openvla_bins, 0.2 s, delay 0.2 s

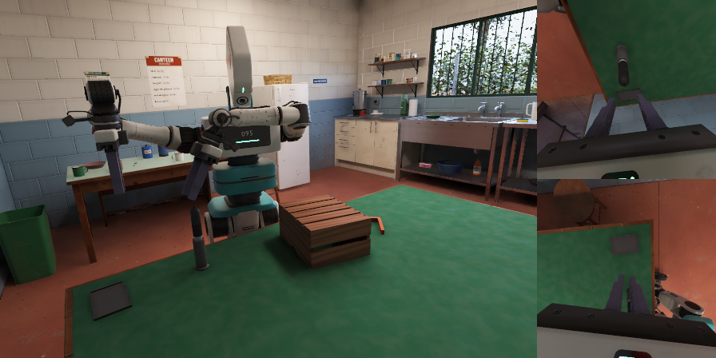R -418 26 851, 6 96 26, -32 -23 92, 14. L -252 47 966, -37 93 -3, 54 19 -82, 52. Base. Camera 555, -5 -96 -26

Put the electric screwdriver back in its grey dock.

done
